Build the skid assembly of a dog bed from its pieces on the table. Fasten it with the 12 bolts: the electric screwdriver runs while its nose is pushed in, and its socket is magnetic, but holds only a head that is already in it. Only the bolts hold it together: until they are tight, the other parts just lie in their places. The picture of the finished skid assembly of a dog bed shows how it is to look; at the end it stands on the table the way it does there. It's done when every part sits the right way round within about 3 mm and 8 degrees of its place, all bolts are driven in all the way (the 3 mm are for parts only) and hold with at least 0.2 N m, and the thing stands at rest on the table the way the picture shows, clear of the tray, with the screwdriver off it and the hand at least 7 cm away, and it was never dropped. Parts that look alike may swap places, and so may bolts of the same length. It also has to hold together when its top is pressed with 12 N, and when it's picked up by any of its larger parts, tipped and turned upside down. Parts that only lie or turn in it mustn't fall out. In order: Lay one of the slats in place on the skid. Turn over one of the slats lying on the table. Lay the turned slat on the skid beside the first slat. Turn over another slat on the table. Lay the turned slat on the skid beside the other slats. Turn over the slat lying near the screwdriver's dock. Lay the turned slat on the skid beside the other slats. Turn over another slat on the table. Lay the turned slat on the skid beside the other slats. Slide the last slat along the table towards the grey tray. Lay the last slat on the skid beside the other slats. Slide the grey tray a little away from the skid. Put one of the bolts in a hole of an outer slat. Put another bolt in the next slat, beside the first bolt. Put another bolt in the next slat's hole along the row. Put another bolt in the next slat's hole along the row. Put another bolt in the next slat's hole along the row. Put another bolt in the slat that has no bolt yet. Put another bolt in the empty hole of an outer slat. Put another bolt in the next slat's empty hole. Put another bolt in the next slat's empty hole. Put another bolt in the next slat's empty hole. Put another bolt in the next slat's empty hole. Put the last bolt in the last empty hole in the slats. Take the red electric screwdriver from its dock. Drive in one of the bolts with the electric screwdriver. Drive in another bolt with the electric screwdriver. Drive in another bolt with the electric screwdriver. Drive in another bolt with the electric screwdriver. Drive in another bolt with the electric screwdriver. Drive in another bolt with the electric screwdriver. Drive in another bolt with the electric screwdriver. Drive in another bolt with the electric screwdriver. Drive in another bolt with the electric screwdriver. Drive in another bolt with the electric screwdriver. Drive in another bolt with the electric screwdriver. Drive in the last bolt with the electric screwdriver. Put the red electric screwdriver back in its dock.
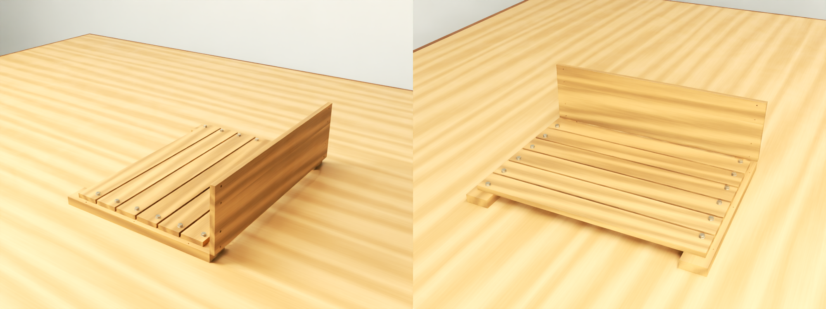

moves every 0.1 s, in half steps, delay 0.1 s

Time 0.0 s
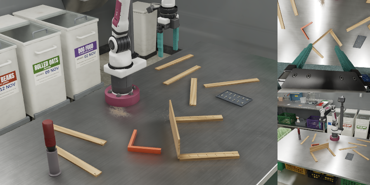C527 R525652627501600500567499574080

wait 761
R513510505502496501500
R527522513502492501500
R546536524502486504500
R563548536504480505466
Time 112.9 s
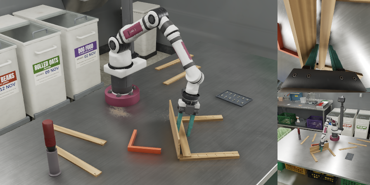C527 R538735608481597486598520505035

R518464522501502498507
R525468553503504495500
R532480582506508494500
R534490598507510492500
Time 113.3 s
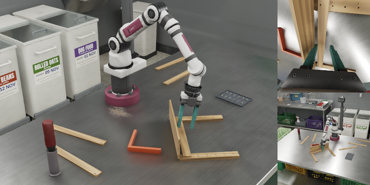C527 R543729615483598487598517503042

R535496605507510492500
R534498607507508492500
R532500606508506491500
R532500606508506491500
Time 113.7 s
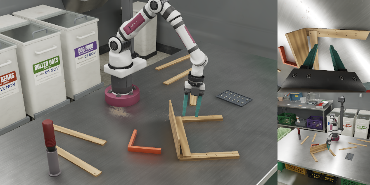C527 R550728637488599491599512497042

R532500606508506491500
R529498606508506491500
R524498608508506491500
R518500609508508491500
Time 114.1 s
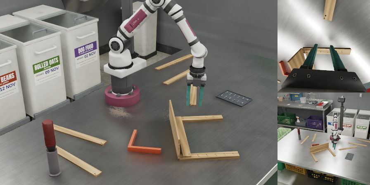C527 R556728658494600494600506493042

R512504605508510493500
R504512590508510493500
R500522564507508495500
R499530534
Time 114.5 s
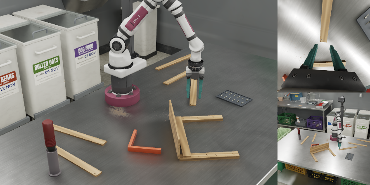C527 R558729678499600498599501487042

R499526511
R499514502
R500504500
hold
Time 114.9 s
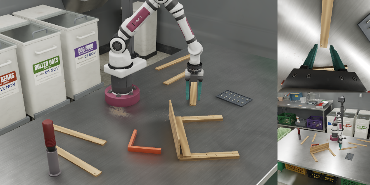C527 R557733681499600499599501486042

hold
hold
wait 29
R500506500
R500514500
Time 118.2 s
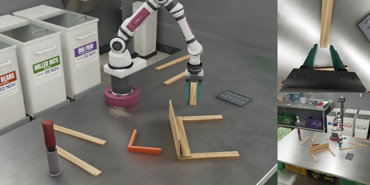C527 R557733681499600500599501486042

R500520500
R500522500
R500522500
R502518501500500500497
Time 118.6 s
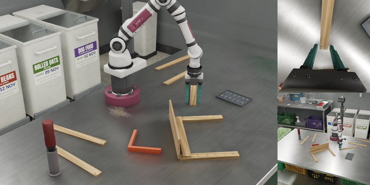C527 R557738681499600500599501486042

R500510500500500500496
hold
R501500498498500499497
hold
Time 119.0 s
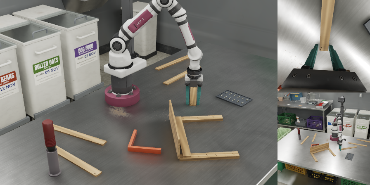C527 R557740681499600500599501486035

R500500500500498500497
hold
R500500500500500500497
hold
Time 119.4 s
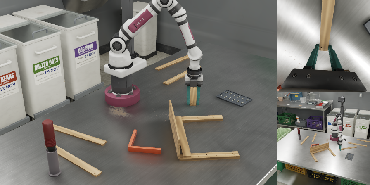C527 R557740681499600499599501487031

hold
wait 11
R500490500
R500474500503500499500
R500452500
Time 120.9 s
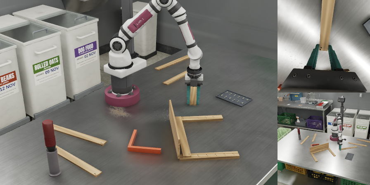C527 R558738681499600499599501487031

R498430499504500500500
R498412499509500500500
R498402499514502499500
R499396497516502500500
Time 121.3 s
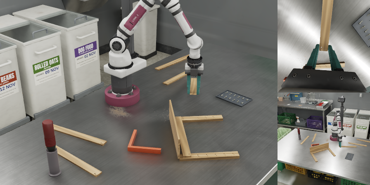C527 R557723681500600504599500487031

R499394497516500500500
R498392496516500500500
R498392496514500499500
R498394495512502500500
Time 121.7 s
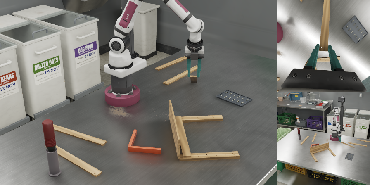C527 R557700680502599515599500486031

R498394495509502500500
R498394492506508501500
R497398489502518501500
R497412489502526501500
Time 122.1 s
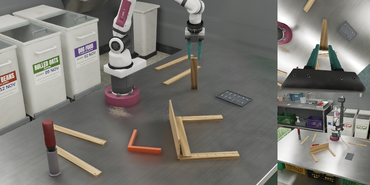C527 R557678679504598520598500482031

R495426488502528501500
R494450483502524501500
R490474476499516502500
R491492479499510502500
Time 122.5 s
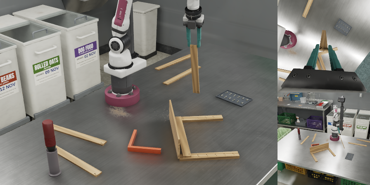C527 R555664675507598520594500465031

R495498488
hold
hold
hold
hold
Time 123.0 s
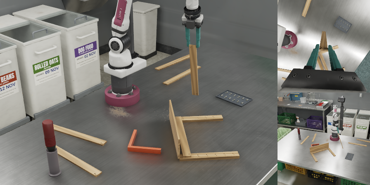C527 R554664673507598519593501462031

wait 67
R501502503497500501495
R502504508494500503500
R504506514487500506500
R508508518479500509500
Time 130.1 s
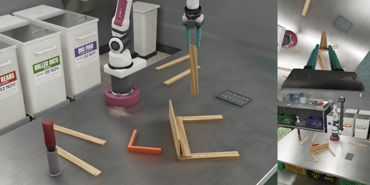C527 R555664674506598517593501462031

R511510525471500511500
R513510530468500512500
R514510536467500514500
R518510545467500514500
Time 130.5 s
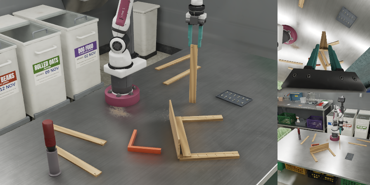C527 R557666680496600494593501462031

R524514559471500511500
R532518578483500506500
R537524590
R540526596500500500500
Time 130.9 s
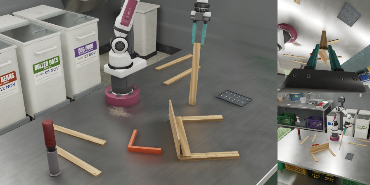C527 R561669691489596476592501462031

R539532598
R539538598505498498500
R538542595508498498500
R540548592509500496500
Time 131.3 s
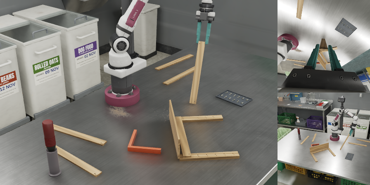C527 R570676714489596475593501462031

R538556591512500495500
R536562587515500494500
R533568583517500494505
R534574579518500492500
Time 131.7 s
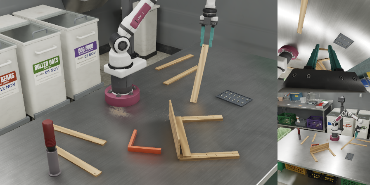C527 R578688732491598481593501462031

R531582571518500492500
R529588562518500492500
R524594555518500492500
R520598546516500493500
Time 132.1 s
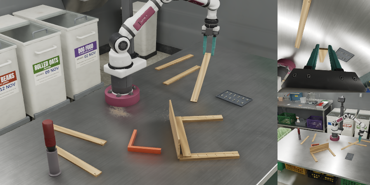C527 R584706746495599491593501462030

R517600535515500494500
R515600527512500495500
R511594520
R507580511506500497500
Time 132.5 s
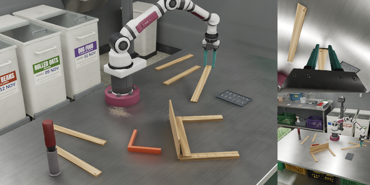C527 R586727754497600498593502462031

R504562505
R503544502
R502528501501500498515
hold
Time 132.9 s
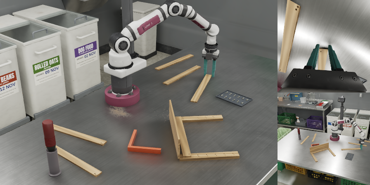C527 R587739755498600500593501463031

R501504498
hold
hold
hold
hold
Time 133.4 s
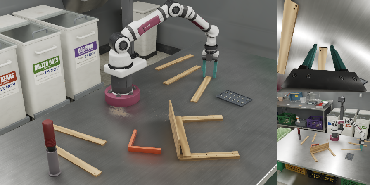C527 R587740755499600500593501463046

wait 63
R500498500
R499486497
R496472491
R487468465499500502500
R477472434
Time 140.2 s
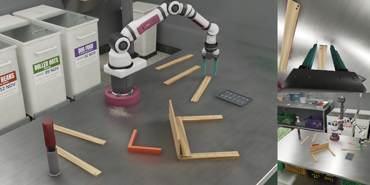C527 R587736753499600500593501463046

R470476414499498502500
R463478408
R461478407499500502500
R459480410499502502500
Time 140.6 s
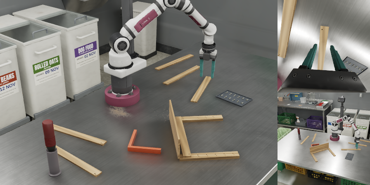C527 R580731736499600500593501463046

R462490421
R468504436497502501500
R479518460
R491528483
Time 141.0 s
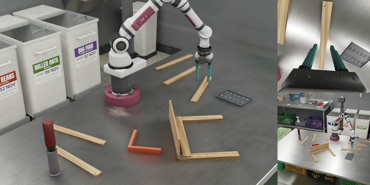C527 R574729722499600501593501462046

R498522496
hold
hold
R500500500
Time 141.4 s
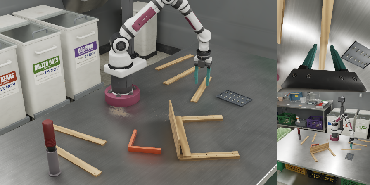C527 R573733720499600500592501462046

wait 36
R500508500
R500516500
R500520500
R501522498
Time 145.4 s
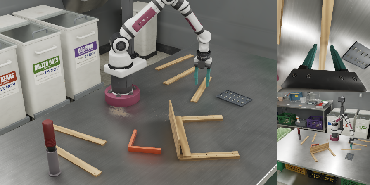C527 R572735720499600500592501462046

R501520498
R500514500501500498480
R500506500
R500502500
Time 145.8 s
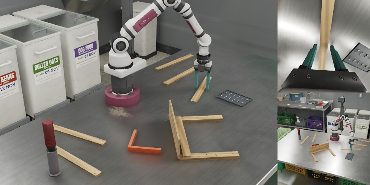C527 R573739720499600500592501462046

hold
hold
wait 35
R500496500
R500480500
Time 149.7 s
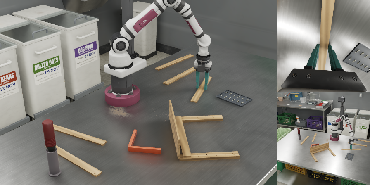C527 R573739720500600500592500462030

R498464492
R492460461501496503500
R489468430501492503500
R483480408500490504500
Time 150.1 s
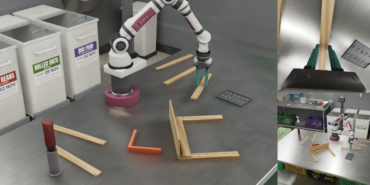C527 R572733716500600500593501463030

R481488400498488503500
R479492396498488503500
R479494396498488503500
R477494395497488505500
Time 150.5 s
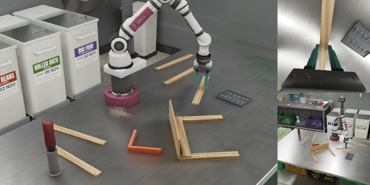C527 R569730697498600502596503471030

R477492395497488505500
R477492395498488503500
R476492392498488503500
R475492394498488503500
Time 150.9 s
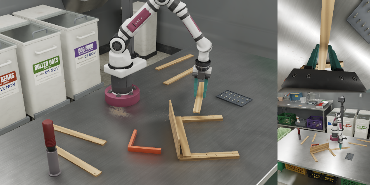C527 R564728675495600502598505479030

R474492396497488505500
R477492395497488505500
R476492392498488503500
R476492392498488503500
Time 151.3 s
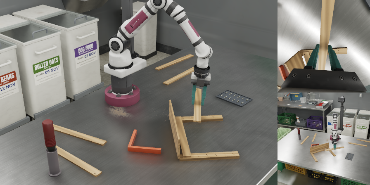C527 R559726654493600502599507487030

R475492394498488503500
R477492395497488505500
R475494394497488505500
R472494395498490503500
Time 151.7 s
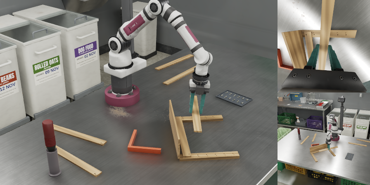C527 R554724632491600502599509496030

R474500400496490502500
R475516422496492502500
R478532446498494503500
R486538472
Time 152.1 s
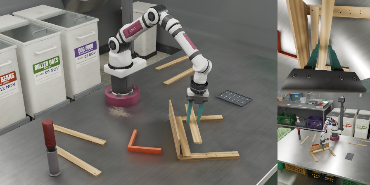C527 R549725613489599500599511503030

R493534489
R498520499
R500508500
hold
